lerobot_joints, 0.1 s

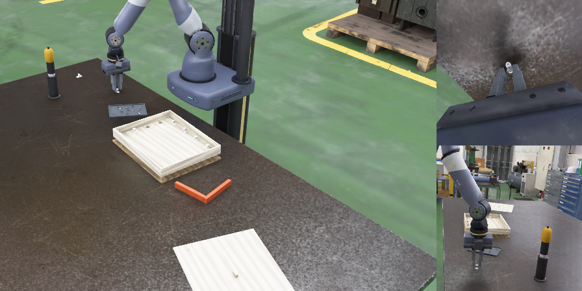R joints 29 35 110 0 35 -110, 370 -169 23, 0 0 -100, 99 -15 0, 15. Torso joints 430. Base. Camera 1515 1593 1062, -60 -59 -54, -73 68 5
{"j1.pos": 28.7, "j2.pos": 35.2, "j3.pos": 110.0, "j4.pos": 0.2, "j5.pos": 34.5, "j6.pos": -110.2, "grip.pos": 14, "t1.pos": 430.0, "forward.pos": 0.0, "left.pos": 0.0, "turn_left.pos": 0.0}

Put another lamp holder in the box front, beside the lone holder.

{"j1.pos": 28.6, "j2.pos": 36.3, "j3.pos": 110.2, "j4.pos": 0.2, "j5.pos": 33.3, "j6.pos": -110.1, "grip.pos": 14, "t1.pos": 430.0, "forward.pos": 0.0, "left.pos": -0.1, "turn_left.pos": 0.0}
